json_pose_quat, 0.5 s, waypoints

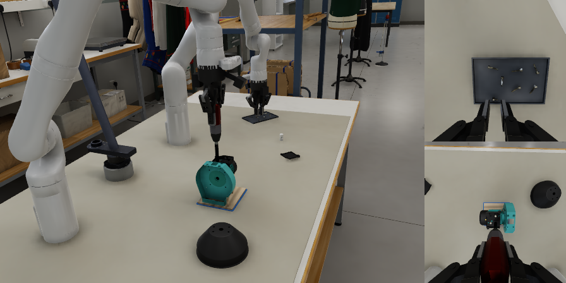R 390 -2 264, 1 0 -100, 2 -100 0, 30. L 301 660 56, 0 0 -100, 58 81 0, 18. Camera 821 -890 605, -41 82 -39, 90 42 -6
{"right": {"position": [0.390, -0.002, 0.264], "rotation": [0.002, 1.000, 0.011, 0.003], "gripper": 0.030}, "left": {"position": [0.301, 0.660, 0.056], "rotation": [0.001, 0.306, 0.952, 0.000], "gripper": 0.018}}

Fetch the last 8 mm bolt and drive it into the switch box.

{"right": {"position": [0.390, -0.002, 0.259], "rotation": [-0.001, 1.000, 0.010, 0.002], "gripper": 0.000}, "left": {"position": [0.301, 0.660, 0.055]}}
